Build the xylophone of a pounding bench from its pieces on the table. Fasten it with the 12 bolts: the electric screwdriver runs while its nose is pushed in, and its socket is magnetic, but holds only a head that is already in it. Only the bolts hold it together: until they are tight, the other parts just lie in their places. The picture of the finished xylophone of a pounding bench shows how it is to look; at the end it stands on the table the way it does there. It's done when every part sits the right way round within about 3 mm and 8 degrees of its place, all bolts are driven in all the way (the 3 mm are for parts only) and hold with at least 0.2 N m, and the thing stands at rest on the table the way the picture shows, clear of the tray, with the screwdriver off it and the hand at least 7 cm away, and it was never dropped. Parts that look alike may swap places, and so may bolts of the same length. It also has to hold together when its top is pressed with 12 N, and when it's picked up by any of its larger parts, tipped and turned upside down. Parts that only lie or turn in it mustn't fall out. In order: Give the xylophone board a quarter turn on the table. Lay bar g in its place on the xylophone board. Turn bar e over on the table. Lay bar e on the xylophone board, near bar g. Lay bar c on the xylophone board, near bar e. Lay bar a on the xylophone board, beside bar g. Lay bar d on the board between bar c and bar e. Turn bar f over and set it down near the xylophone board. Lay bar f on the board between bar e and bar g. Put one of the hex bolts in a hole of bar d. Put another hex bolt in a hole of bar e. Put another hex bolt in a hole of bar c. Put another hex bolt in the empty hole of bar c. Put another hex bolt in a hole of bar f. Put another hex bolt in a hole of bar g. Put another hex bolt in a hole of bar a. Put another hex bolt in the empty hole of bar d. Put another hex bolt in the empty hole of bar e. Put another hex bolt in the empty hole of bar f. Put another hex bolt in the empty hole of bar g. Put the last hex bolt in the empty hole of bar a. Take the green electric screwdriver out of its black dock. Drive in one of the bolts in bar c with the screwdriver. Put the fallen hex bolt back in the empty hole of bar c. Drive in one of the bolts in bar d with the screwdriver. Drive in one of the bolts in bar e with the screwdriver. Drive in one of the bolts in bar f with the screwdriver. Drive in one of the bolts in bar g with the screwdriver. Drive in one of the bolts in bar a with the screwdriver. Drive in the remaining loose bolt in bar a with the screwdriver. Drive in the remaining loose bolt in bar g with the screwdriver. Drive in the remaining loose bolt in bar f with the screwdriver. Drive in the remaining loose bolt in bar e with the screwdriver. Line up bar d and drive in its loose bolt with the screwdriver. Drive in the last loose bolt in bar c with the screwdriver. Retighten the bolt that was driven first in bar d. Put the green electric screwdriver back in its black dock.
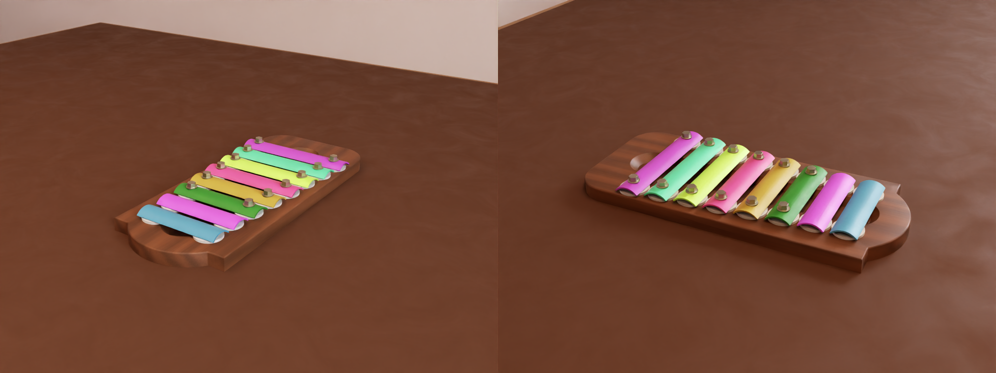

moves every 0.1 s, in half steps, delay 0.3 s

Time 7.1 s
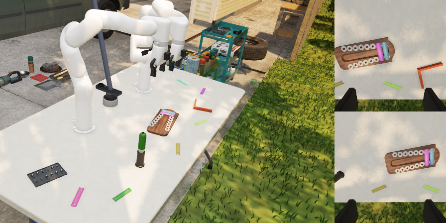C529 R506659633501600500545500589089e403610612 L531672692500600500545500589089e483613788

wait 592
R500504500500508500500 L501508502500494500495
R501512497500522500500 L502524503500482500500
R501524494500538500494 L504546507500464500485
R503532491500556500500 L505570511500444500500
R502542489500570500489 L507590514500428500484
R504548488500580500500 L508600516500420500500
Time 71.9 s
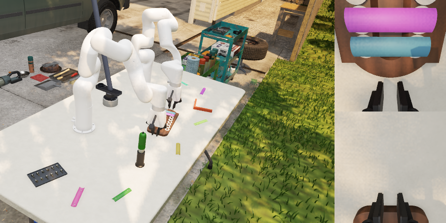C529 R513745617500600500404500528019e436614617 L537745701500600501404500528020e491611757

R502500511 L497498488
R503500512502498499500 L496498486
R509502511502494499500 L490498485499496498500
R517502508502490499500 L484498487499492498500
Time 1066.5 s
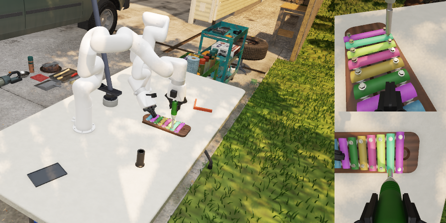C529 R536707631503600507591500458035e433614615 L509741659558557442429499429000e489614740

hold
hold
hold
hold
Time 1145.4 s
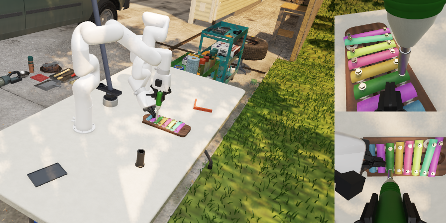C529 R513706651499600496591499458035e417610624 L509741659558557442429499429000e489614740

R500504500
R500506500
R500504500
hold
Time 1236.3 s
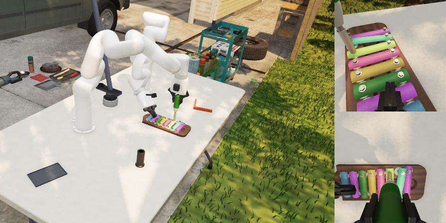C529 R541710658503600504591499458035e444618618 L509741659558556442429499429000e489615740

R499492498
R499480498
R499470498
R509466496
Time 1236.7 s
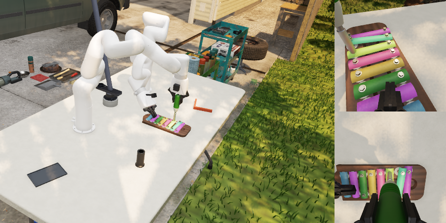C529 R541710658503600504591499458035e444618618 L509741659558556442429499429000e489614740

R525478491
R535492484
R539496483
R534498490
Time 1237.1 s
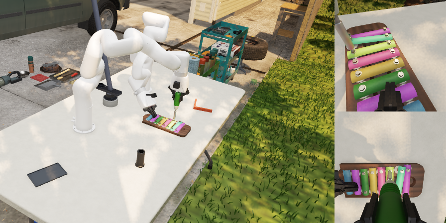C529 R541705657503600504591499459035e443617618 L509741659558556442429499429000e489614740

R522504493
R509504496
R504500499
R502498499
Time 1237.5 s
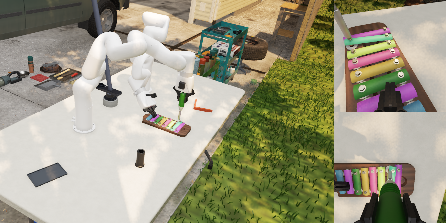C529 R548705654502600504591500458035e449621617 L509741659558556442429499429000e489614740

hold
hold
hold
hold
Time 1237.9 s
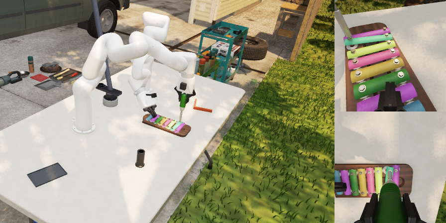C529 R549706654502600504591499458035e450621616 L509741659558556442429499429000e489614740

hold
hold
hold
hold
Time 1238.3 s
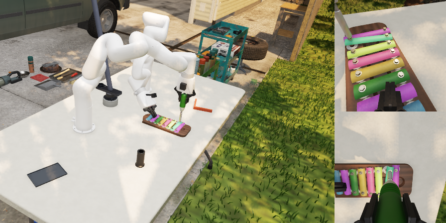C529 R549706654502600504591499458035e450621616 L509741659558556442429499429000e489614740

hold
hold
hold
hold
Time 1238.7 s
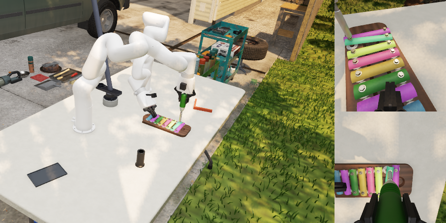C529 R549706654502600504591499458035e450621616 L509741659558556442429499429000e489614740

hold
hold
hold
hold
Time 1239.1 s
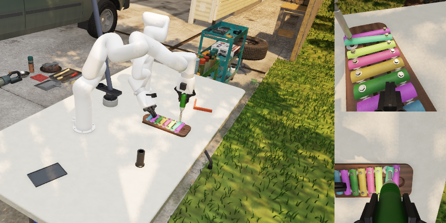C529 R549706654502600504591499458035e450621616 L509741659558556442429499429000e489614740

hold
hold
hold
hold
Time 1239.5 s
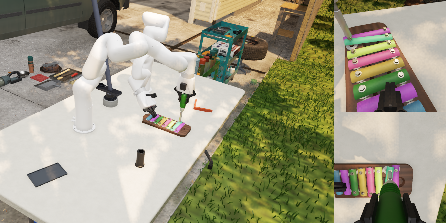C529 R549706654502600504591499458035e450621616 L509741659558556442429499429000e489614740

hold
hold
hold
hold
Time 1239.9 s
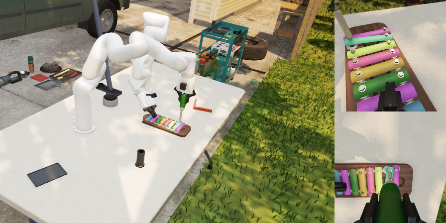C529 R549706654502600504591499458035e450621616 L509741659558556442429499429000e489614740

hold
hold
hold
hold
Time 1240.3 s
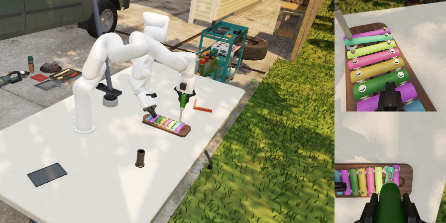C529 R549706654502600504591499458035e450621616 L509741659558556442429499429000e489614740

hold
hold
hold
hold
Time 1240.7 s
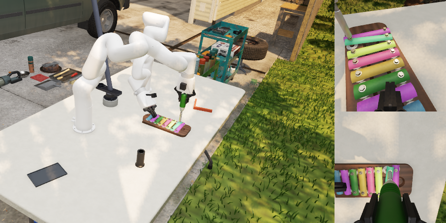C529 R549706654502600504591499458035e450621616 L509741659558556442429499429000e489614740

hold
hold
hold
hold
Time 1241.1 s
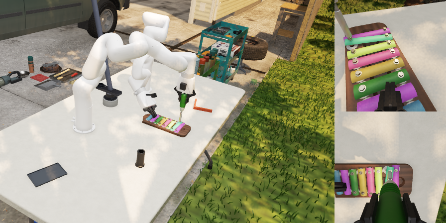C529 R549706654502600504591499458035e450621616 L509741659558556442429499429000e489614740

hold
hold
hold
hold
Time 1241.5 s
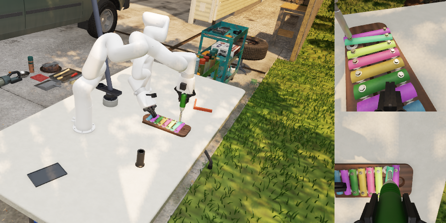C529 R549706654502600504591499458035e450621616 L509741659558556442429499429000e489614740

hold
hold
hold
hold
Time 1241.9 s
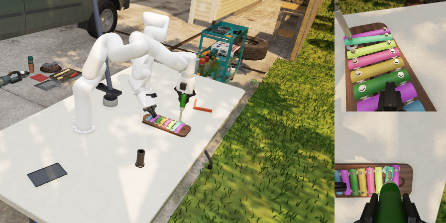C529 R549706654502600504591499458035e450621616 L509741659558556442429499429000e489614740

hold
hold
hold
hold
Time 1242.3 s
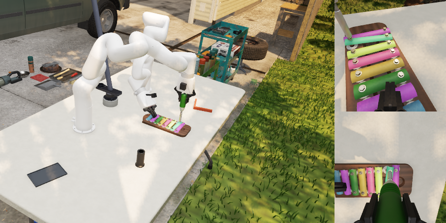C529 R549706654502600504591499458035e450621616 L509741659558556442429499429000e489614740

hold
hold
hold
hold
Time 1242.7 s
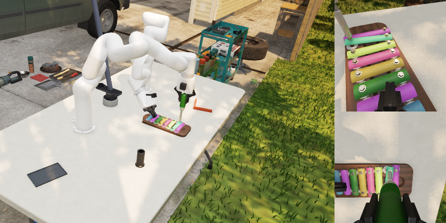C529 R549706654502600504591499458035e450621616 L509741659558556442429499429000e489614740

hold
hold
hold
hold
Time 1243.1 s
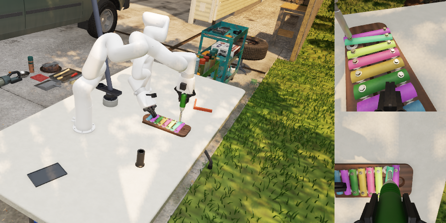C529 R549706654502600504591499458035e450621616 L509741659558556442429499429000e489614740

hold
hold
hold
hold
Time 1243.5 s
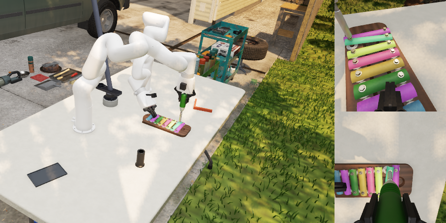C529 R549706654502600504591499458035e450621616 L509741659558556442429499429000e489614740

hold
hold
hold
hold
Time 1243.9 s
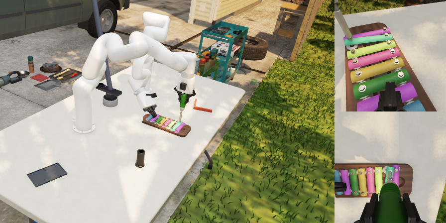C529 R549706654502600504591499458035e450621616 L509741659558556442429499429000e489614740

hold
hold
hold
hold
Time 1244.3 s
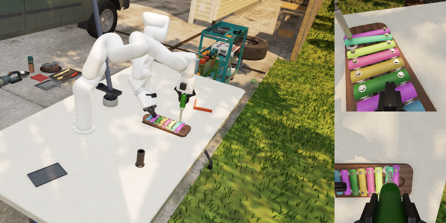C529 R549706654502600504591499458035e450621616 L509741659558556442429499429000e489614740

hold
hold
hold
hold
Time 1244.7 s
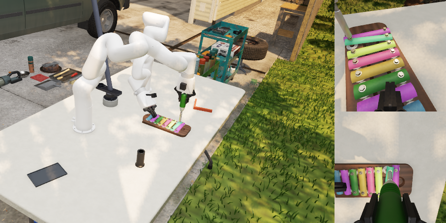C529 R549706654502600504591499458035e450621616 L509741659558556442429499429000e489614740

hold
hold
hold
hold
